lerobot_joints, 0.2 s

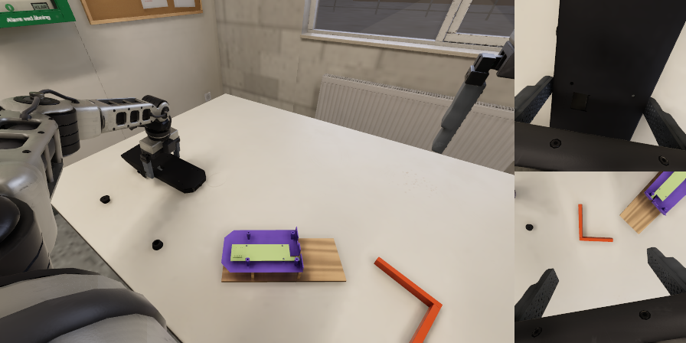R joints 109 21 -74 91 -71 111 -104, 399 -59 374, 0 0 -100, 0 100 0, 110. L joints 73 69 -94 50 -93 69 82, 414 645 42, -3 19 -98, 99 15 0, 110. Torso joints 381. Base. Head 35 40. Camera 110 49 504, 63 44 -64, 57 -82 0
{"right_j1.pos": 108.8, "right_j2.pos": 21.3, "right_j3.pos": -74.2, "right_j4.pos": 91.4, "right_j5.pos": -70.7, "right_j6.pos": 111.2, "right_j7.pos": -103.7, "right_grip.pos": 100, "left_j1.pos": 73.2, "left_j2.pos": 68.9, "left_j3.pos": -93.9, "left_j4.pos": 49.9, "left_j5.pos": -93.2, "left_j6.pos": 69.3, "left_j7.pos": 82.4, "left_grip.pos": 100, "t1.pos": 381.3, "forward.pos": 0.0, "left.pos": 0.0, "turn_left.pos": 0.0, "pan.pos": 35.0, "tilt.pos": 39.9}

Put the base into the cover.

{"right_j1.pos": 108.8, "right_j2.pos": 21.3, "right_j3.pos": -74.2, "right_j4.pos": 91.4, "right_j5.pos": -70.7, "right_j6.pos": 111.2, "right_j7.pos": -103.7, "right_grip.pos": 100, "left_j1.pos": 73.2, "left_j2.pos": 68.9, "left_j3.pos": -93.9, "left_j4.pos": 49.9, "left_j5.pos": -93.2, "left_j6.pos": 69.3, "left_j7.pos": 82.3, "left_grip.pos": 82, "t1.pos": 381.3, "forward.pos": -0.2, "left.pos": 0.0, "turn_left.pos": 0.0, "pan.pos": 34.8, "tilt.pos": 39.9}
